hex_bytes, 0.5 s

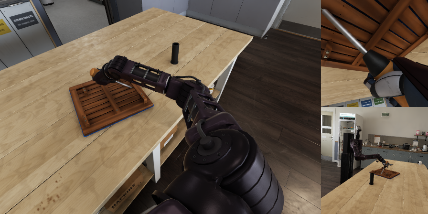R -263 424 560, -50 12 86, -46 80 -38, 0, tips 30 51 88, 16 28 66, 5 25 64, -7 22 62, -18 23 63. Base. Head -51 50. Camera 1301, 0 77 64, 100 0 0

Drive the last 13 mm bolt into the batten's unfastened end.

81780D804800800800FFF8008008008008008007F07F5801800800800800800800800800800800800
